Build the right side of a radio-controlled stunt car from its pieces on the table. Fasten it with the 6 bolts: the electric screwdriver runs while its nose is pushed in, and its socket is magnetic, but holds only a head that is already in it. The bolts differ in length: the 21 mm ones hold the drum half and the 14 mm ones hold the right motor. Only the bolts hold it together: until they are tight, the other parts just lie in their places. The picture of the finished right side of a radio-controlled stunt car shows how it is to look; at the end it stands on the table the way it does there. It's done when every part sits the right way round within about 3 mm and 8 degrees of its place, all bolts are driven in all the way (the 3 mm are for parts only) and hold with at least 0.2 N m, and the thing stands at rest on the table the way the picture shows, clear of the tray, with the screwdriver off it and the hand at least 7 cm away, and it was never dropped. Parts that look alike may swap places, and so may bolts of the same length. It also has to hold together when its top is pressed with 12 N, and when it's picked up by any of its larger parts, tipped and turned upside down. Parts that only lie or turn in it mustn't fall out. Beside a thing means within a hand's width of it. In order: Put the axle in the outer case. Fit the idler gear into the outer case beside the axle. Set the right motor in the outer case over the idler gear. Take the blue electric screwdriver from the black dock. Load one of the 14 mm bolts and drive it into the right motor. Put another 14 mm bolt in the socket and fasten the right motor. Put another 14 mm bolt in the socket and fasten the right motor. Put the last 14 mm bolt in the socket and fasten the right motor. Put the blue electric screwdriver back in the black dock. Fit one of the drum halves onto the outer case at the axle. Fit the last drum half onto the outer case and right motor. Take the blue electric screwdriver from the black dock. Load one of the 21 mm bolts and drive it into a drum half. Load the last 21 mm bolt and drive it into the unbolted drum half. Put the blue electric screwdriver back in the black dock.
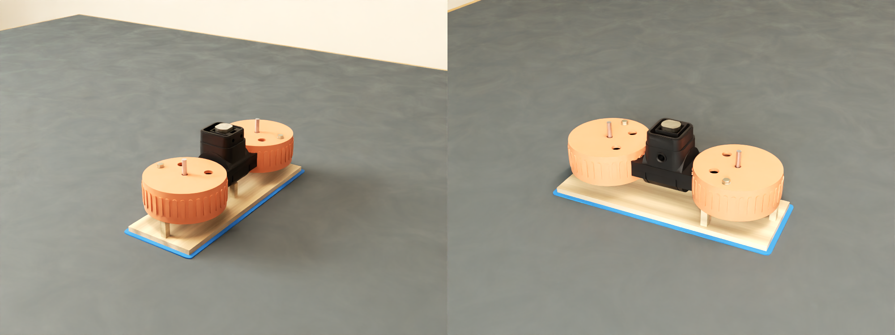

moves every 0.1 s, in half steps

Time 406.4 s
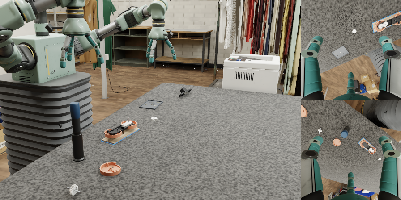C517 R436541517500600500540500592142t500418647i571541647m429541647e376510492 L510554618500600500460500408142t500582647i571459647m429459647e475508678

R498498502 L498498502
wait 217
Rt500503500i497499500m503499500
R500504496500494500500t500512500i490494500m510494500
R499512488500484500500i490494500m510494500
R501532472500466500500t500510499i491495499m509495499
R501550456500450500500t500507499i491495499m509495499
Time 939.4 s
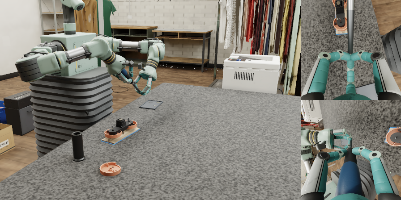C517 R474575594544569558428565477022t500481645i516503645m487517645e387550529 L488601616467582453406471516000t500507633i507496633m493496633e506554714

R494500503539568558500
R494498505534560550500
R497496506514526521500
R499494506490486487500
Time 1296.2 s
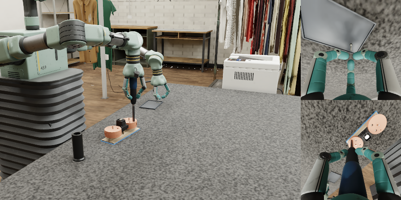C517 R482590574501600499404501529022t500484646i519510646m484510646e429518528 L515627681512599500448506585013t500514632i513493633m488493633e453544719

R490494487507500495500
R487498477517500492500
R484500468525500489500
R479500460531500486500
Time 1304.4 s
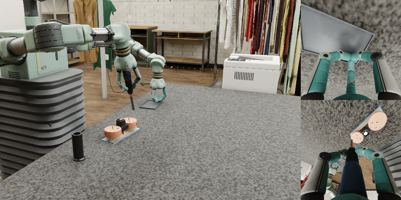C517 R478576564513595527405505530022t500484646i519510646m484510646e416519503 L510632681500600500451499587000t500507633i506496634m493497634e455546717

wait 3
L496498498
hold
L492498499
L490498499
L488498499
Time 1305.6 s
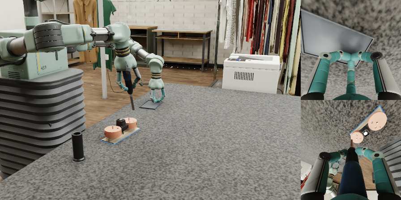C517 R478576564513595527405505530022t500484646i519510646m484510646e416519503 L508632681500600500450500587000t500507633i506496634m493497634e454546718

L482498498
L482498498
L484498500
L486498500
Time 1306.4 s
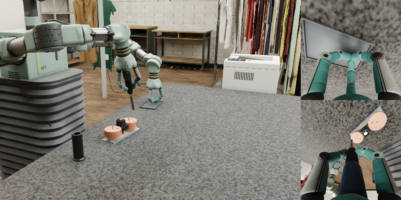C517 R478576564513595527405505530022t500484646i519510646m484510646e416519503 L505632681500600500450500587000t500507633i506496634m493497634e452546720

hold
hold
hold
hold
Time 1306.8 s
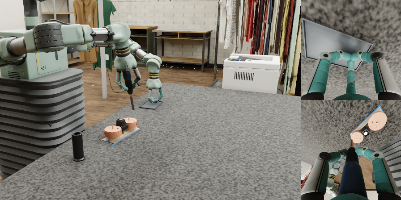C517 R478576564513595527405505530022t500484646i519510646m484510646e416519503 L505632681500600500450500587000t500507633i506496634m493497634e452546720

hold
Rm530484478 L498496498
L498494498
L498490498
Rm530483478 L500486498
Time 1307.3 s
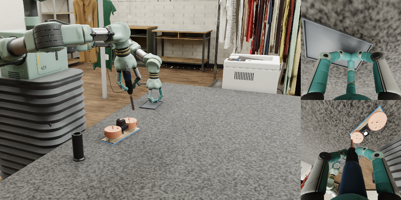C517 R478576564513595527405505530022t500484646i519510646m484510646e416519503 L505632681499600500451499587000t500507633i506496634m493497634e452546720

L504482500t500497498i495503496m505502496
L508478499t500502499i500500498m500500498
L514478500t500506500i505498499m496497499
L518478500t500507500i506497499m494496499
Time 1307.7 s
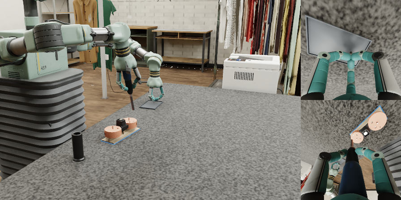C517 R478576564513595527405505530022t500484646i519510646m484510646e416519503 L506629681500600500451500587004t500510632i508495632m491495632e452545720

L518480500500498498500m495497500
L514484498
L508488499
L504492500500500500500
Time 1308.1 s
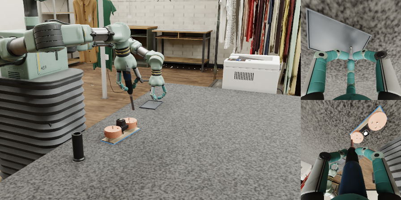C517 R478576564513595527405505530022t500484646i519510646m484510646e416519503 L509628681500600500450500586012t500514633i512493632m487493633e453545719

hold
hold
hold
hold
hold
hold
hold
hold
hold
hold
hold
hold
hold
hold
Rt500524486
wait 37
L496498498
L498502498
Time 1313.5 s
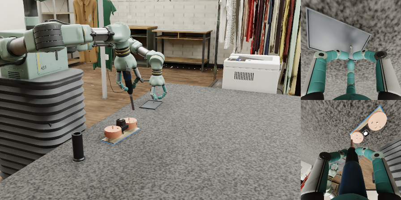C517 R478576564513595527405505530022t500484646i519510646m484510646e416519503 L509627681500600500450500587012t500514633i512493632m487493633e454544719

L500506498
L502508500500502500500
L502508500
L500508500
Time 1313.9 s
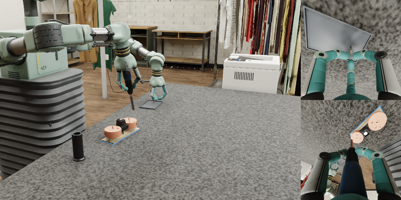C517 R478576564513595527405505530022t500484646i519510646m484510646e416519503 L510629681500600500451500587012t500514633i512493632m487493633e454545718

L500508498
L498508498
L498510498
L498510500
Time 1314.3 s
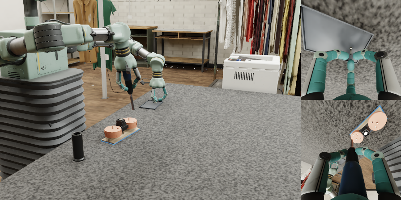C517 R478576564513595527405505530022t500484646i519510646m484510646e416519503 L510631681500600500451500587012t500514633i512493632m487493633e455546718

L498510500
L498510500
L498508498
L498506500
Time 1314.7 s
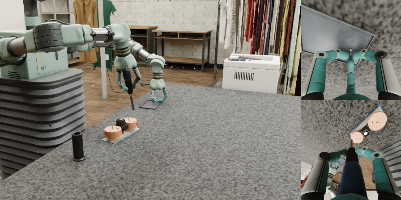C517 R478576564513595527405505530022t500484646i519510646m484510646e416519503 L510633681500600500451500587012t500514633i512493632m487493633e455547717

L498504500
L496502500
L496502500
L496502500
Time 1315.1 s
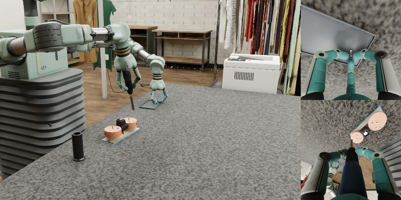C517 R478576564513595527405505530022t500484646i519510646m484510646e416519503 L510634681500600500451500587012t500514633i512493632m488493632e455547717

L498496500
hold
Lm499499501
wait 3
Lm499499502
Lt500495500i496502500m503502501
Lm504502500
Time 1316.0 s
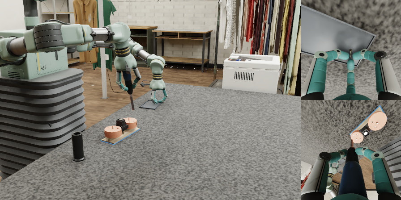C517 R478576564513595527405505530022t500484646i519510646m484510646e416519503 L510634681500600500451500587011t500513633i512493633m488493633e455547717

L496498498t500495500i496502500m505503500
Lt500495500i496502500m505503500
Lt500495500i496502500m504503500
Li496503500m504502500
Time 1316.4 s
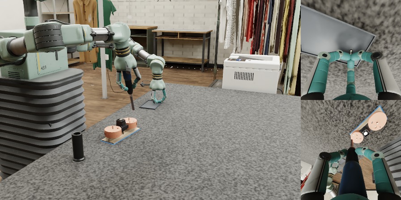C517 R478576564513595527405505530022t500484646i519510646m484510646e416519503 L510634681500600500451500587000t500507633i508496633m493496633e455547717

Lt500499498i498501498m502502498
Lt500497496i496503495m505503495
Li495503495
Lt500495497m506503496
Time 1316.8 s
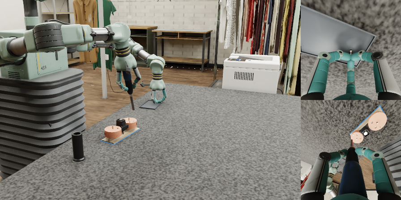C517 R478576564513595527405505530022t500484646i519510646m484510646e416519503 L510634681500600500451500587000t500508632i507496633m493496633e455547717

hold
L498498500
hold
hold
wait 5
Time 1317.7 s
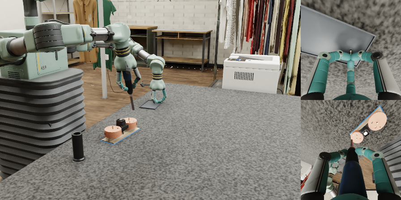C517 R478576564513595527405505530022t500484646i519510646m484510646e416519503 L510634681500600500451500587000t500507633i507496633m493496633e455547717

Le494532503
hold
hold
hold
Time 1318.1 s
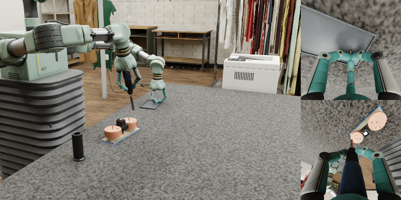C517 R478576564513595527405505530022t500484646i519510646m484510646e416519503 L510634681500600500451500587000t500507633i507495633m493496633e454551718

hold
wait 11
R495494494500498498500
R493494489502496498500 L498494498
R485490476503490494500 L496488498
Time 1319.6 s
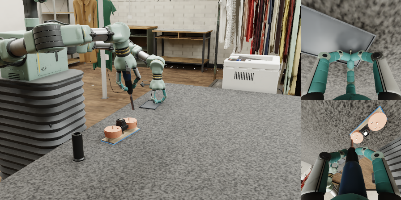C517 R478576564513595527405505530022t500484646i519510646m484510646e415519502 L510634681500600500451500587000t500507633i507495633m493496633e454551718

R480488462505484489500 L496478498
R469484441506476483500 L495466494500504500500
R459484424505468477500 L493454489498512500500
R451480409507462471500i467483478 L489452473496526500500
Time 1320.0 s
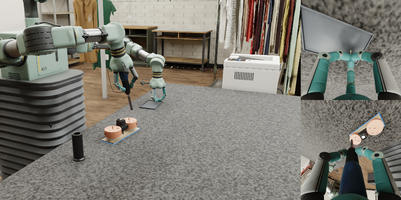C517 R475575557517593532403511519022t500484646i519510646m484510646e409521494 L510630681500600500452500588000t500507633i507495633m494496633e454550719

R446478399506458467500 L485454457494544503500
R448478395506456465500 L483462436492564503500
R448480395506456465500 L479468420490580503500
R448480397504456463500 L475474408488592503500
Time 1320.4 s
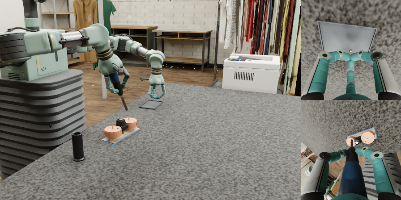C517 R467572542525588540404528498022t500484646i519510646m484510646e393525480 L508624673498600496479503598000t500507633i507495633m494496633e455548717

R448480397504456461500 L473478404486598502500
R446478395501458460500 L473480402484600502500
R446478393501458460500 L473482402484600500500
R444478394499460460500 L473482404484598498500
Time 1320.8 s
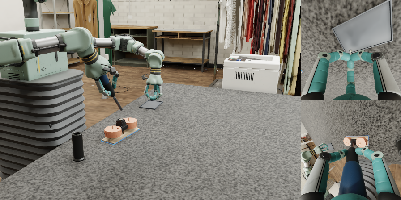C517 R460569526533581548415547478022t500484646i519510647m484510646e376530471 L504621658494599491530510595000t500507633i507495633m494496633e459547713

R446476395499460458500 L473482404481598496500e533492454
R449480405499464458500 L471482405481598494500
R456484416497468460500i468482477 L471482405479600494500
R468494435498472466500 L469482405479600492500
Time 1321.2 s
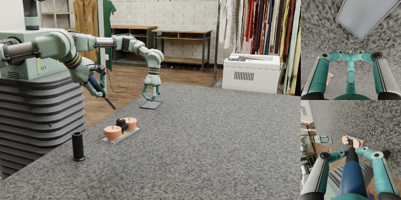C517 R453566511540573555433564463022t500484646i519510646m484510646e361534466 L500619643490598486574517566000t500507633i507495633m494496633e464546706

R479502456497478474500 L471482405477598491500
R492510479498484482500 L473480404477598489500
R500514496 L473482402475598489500
R505514507499496494500 L473482402474598487500
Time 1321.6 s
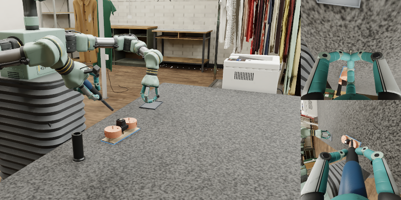C517 R451567505543569558445571456022t500484646i519510646m484510646e356537465 L496617628486597481597518517000t500507633i507495633m494496633e468546699

R507512509 L471484403474596487500
R505508509 L471482405474596485500
L471482407472596483500
L473482406472594481500
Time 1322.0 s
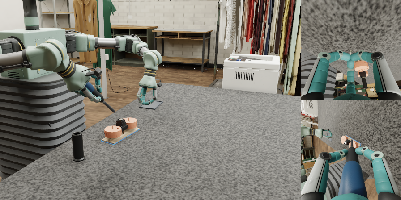C517 R452570507543568559446572456022t500484646i519510646m484510646e357538465 L492614613482595476593509465000t500507633i507495633m494496633e472546690

L473482406470594481500
L471482407469594479500
L471482405467594478500
L471482407467594476500
